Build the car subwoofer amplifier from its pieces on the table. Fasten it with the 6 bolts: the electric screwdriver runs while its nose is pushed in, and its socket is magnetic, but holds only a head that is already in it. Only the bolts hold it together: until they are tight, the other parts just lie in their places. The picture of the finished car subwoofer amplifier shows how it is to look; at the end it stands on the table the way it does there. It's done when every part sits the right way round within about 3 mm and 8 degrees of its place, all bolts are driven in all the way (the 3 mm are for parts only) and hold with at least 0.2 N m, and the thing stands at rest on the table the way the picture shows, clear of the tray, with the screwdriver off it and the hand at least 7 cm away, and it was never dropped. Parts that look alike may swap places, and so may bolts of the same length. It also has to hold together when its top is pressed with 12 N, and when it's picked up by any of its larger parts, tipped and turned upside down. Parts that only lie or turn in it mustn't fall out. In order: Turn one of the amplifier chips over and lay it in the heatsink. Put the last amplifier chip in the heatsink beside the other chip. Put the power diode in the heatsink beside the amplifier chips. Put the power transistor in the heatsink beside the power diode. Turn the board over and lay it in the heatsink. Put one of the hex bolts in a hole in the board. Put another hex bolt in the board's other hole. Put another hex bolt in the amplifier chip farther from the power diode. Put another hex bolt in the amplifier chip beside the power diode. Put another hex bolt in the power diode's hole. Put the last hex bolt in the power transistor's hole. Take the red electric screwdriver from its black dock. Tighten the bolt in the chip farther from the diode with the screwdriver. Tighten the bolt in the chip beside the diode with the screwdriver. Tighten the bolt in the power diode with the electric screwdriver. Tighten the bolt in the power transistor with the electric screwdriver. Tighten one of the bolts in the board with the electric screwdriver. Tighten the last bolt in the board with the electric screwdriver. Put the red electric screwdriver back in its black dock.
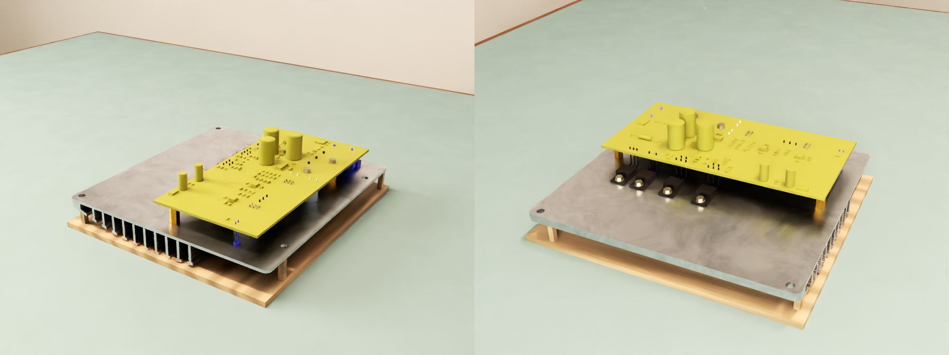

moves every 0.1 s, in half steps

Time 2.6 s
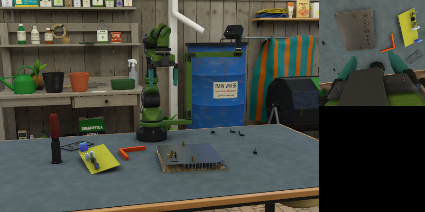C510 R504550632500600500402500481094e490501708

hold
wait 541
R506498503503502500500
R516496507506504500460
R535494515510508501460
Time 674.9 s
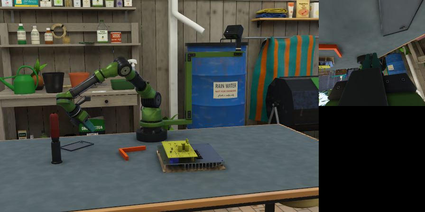C510 R418608677547575547429500571008e458528669

R587474454489516511500
R587480451489514511500
R589484453489514514500
R590488454489514514500
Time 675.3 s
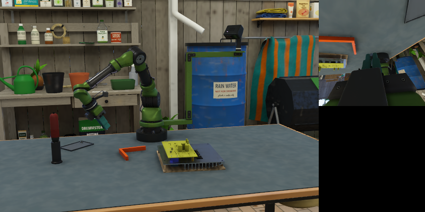C510 R435603668544582537436499577008e474517675

R589490456489516514500e571464539
R590492454489516514500
R589494450490514516500
R587496449492514514500
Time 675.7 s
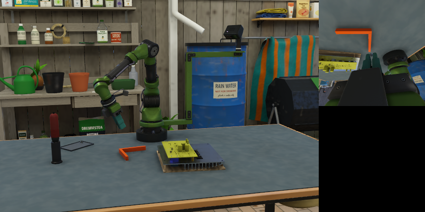C510 R457601656536590524447499585008e488509685

R586496450492516514500
R586498450490516516500
R585500446492514514500
R586504444493514513500
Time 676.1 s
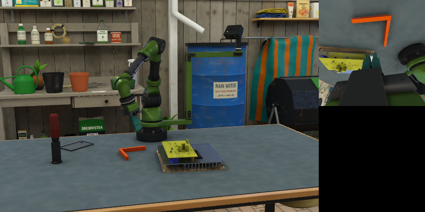C510 R474601646528595515455499589008e497506693

R587508446492514514500
R587510449492512514500
R586508447494512514500
R585506449496512513500
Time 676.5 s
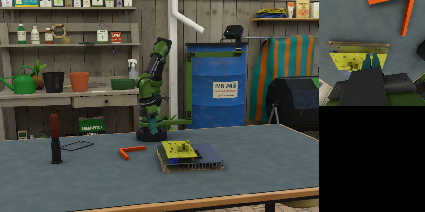C510 R495603633517598507465499594008e506508693

R586508453494512511500e559522491
R589510456493512513500
R590512460494510514500
R592514461496510513500
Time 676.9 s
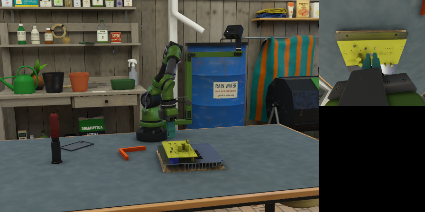C510 R515605623508600503473500596008e519513691

R592514461496512513500
R589516464497512514500
R583524470496514516500
R573532477496512516500
